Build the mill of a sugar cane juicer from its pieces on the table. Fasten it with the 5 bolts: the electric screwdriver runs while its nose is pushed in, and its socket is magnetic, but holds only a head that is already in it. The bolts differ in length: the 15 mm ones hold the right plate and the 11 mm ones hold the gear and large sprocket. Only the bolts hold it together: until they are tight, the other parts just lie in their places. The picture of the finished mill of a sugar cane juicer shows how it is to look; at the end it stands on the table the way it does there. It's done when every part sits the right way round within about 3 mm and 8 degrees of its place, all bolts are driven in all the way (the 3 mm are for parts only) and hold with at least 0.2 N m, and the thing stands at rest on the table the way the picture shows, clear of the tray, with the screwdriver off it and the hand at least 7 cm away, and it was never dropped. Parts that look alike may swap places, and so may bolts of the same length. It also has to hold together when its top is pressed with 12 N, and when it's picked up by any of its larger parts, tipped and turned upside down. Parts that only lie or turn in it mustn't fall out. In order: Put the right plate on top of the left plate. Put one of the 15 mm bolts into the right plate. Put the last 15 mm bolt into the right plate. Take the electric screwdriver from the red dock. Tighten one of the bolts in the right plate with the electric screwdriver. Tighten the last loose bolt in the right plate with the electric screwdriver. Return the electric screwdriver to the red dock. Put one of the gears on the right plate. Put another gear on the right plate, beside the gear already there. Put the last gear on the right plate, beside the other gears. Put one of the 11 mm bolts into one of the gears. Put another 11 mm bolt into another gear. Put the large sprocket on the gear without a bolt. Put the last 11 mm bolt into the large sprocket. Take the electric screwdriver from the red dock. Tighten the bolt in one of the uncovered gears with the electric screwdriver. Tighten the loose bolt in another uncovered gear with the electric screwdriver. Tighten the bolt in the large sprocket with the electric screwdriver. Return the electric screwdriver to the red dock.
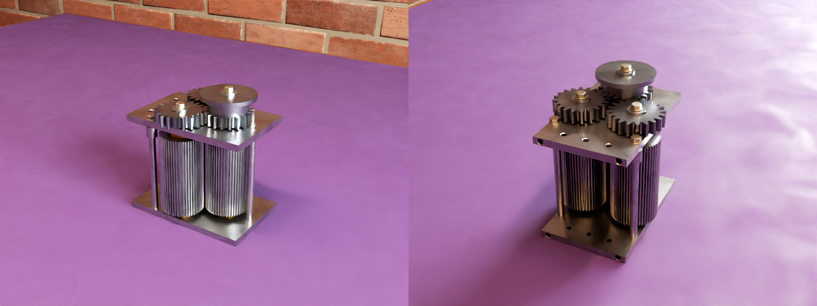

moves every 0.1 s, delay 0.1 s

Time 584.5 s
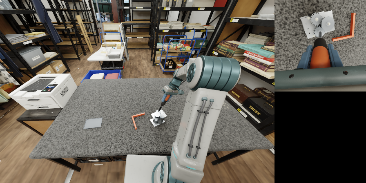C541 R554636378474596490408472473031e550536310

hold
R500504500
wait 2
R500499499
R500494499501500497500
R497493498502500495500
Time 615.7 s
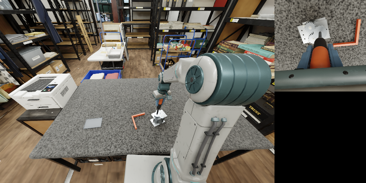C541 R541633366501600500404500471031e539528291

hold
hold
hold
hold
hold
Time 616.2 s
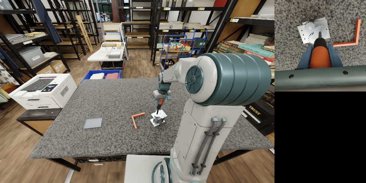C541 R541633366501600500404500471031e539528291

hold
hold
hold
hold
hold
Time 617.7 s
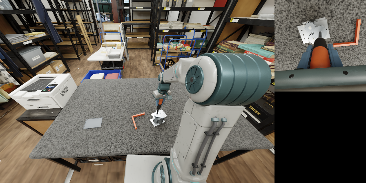C541 R541633366501600500404500471031e539528291

hold
hold
hold
hold
hold
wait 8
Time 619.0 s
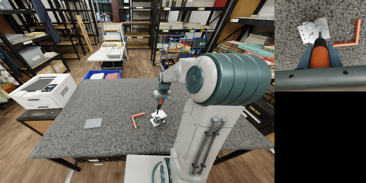C541 R541633366501600500404500471031e539528291

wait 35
R500502499
R500493499
R501484499
R504477499
R511477501
R521485503
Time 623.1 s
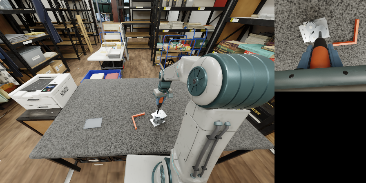C541 R541627365501600499404500471031e539527288

R532495503
R542500503
R549503502
R553505503
R554505504
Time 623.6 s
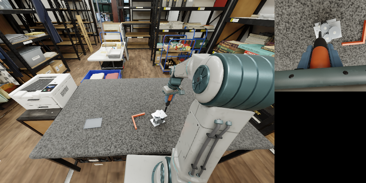C541 R558624367500600499404500471031e542527289

R555505504
R556504505
R556503505
R554503505
R552504504
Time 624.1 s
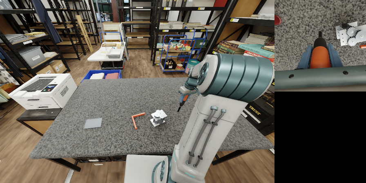C541 R586627369500600499404500471031e551531298

R551506503
R552507503
R553506504
R555505504
R556505503501500499500
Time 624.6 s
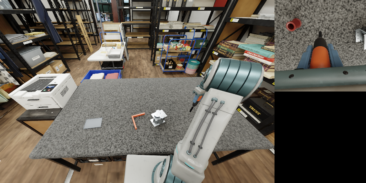C541 R613630371500600499404500471031e563538307

R553506501
R545508502
R534510503
R522512504
R510513503
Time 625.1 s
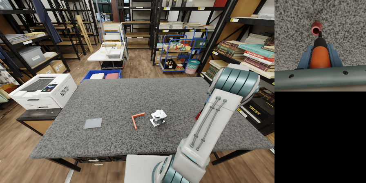C541 R638634372500600500404500471031e577548314

R502510502
R499505501
hold
R500499500
hold
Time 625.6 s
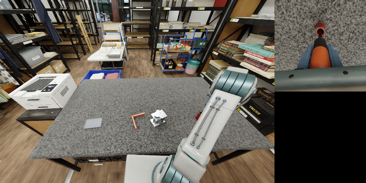C541 R641638373501600500404501471031e580551316

hold
R500499499
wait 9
R500502500
R500509500
R500517500500500501500
R500524499
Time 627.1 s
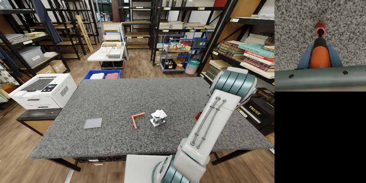C541 R641641373501600500404501471031e581552317

R500528499
R500528500
R500526500
R500522500
R500518499
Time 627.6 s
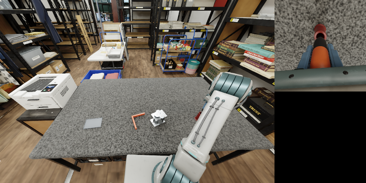C541 R641654373500600500404500471031e583556319

R500515500
R499511500
R499507500
R500503500
R500501501
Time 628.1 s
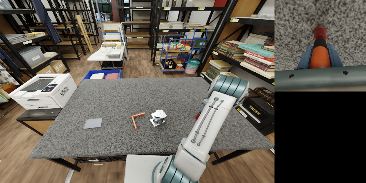C541 R641661373500600500404500471031e585558321

hold
hold
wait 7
Re505499495
R500501501500500500519
hold
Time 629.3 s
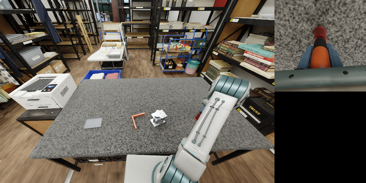C541 R641661373500600499404500471048e586559320

hold
hold
hold
R500500499
hold
hold
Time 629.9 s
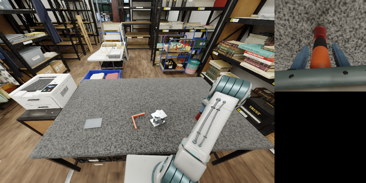C541 R641661373500600499404500471050e586559320

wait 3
R500498500
R500491501
R500481501
R501469500
R501463499
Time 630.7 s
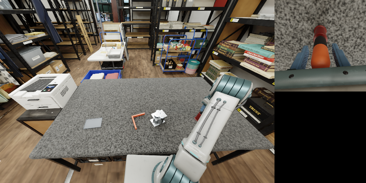C541 R641658373500600499404500471050e585557319

R501461500
R499466500
R499474501
R499483500
R500492500
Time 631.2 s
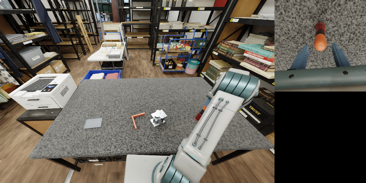C541 R641640373500600500404500471050e582552315

hold
hold
hold
hold
hold
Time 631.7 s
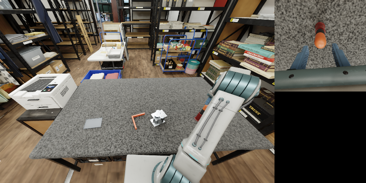C541 R641638373500600499404500471050e581551315

hold
hold
hold
hold
hold
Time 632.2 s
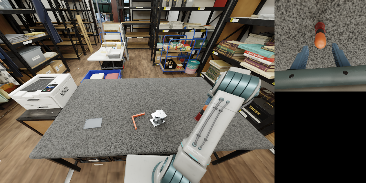C541 R641638373500600499404500471050e582551315

done
